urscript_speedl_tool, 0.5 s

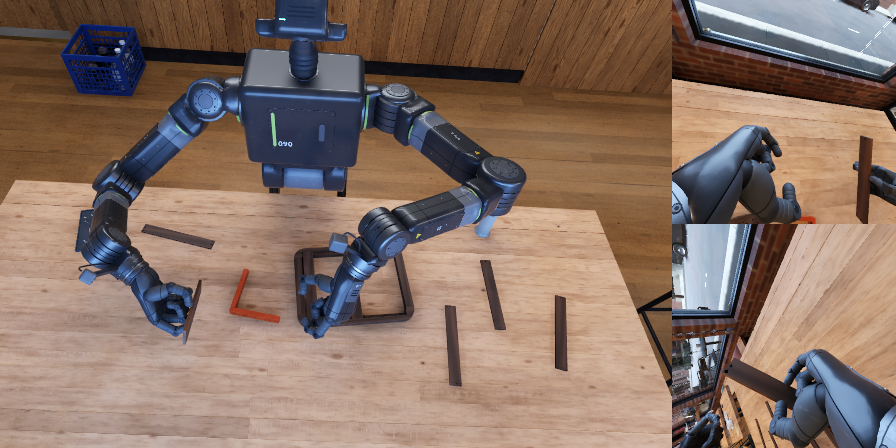R -237 864 424, 98 -3 -17, -7 81 -58, 13, tips 17 27 107, 17 66 108, 6 45 63, -10 43 56, -22 42 51. L -24 800 411, -75 63 18, -13 -42 90, 25, tips 17 -19 106, 17 -74 108, 6 -44 74, -9 -41 66, -21 -39 59. Base. Camera 1881, 4 79 61, 100 -6 0

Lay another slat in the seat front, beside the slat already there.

speedl(in_tool([0.109, -0.063, 0.165, 0.76, 0.68, 0.25]), a=5) # right
rq_move(255) # right
set_thumb([0.000, 0.000, 0.000]) # right
set_index([0.000, 0.000, 0.000]) # right
set_middle([0.000, 0.000, 0.000]) # right
set_ring([0.000, 0.000, 0.000]) # right
set_little([0.000, 0.000, 0.000]) # right
speedl(in_tool([0.137, -0.008, -0.032, 0.29, 0.40, -0.85]), a=5) # left
rq_move(189) # left
set_thumb([0.000, 0.000, 0.000]) # left
set_index([0.000, 0.000, 0.000]) # left
set_middle([0.000, 0.000, 0.000]) # left
set_ring([0.000, 0.000, 0.000]) # left
set_little([0.000, 0.000, 0.000]) # left
set_base([0.000, 0.000, 0.000])
